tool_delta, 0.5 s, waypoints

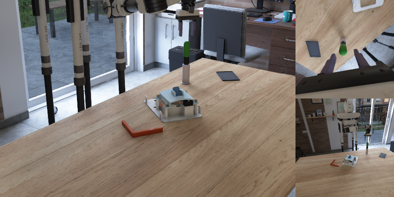R 198 505 2133, -1 100 -1, -94 -2 -34, 56. Base. Camera 779, 0 37 93, 100 0 0

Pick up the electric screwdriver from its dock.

R488490521502499496500 B500500500
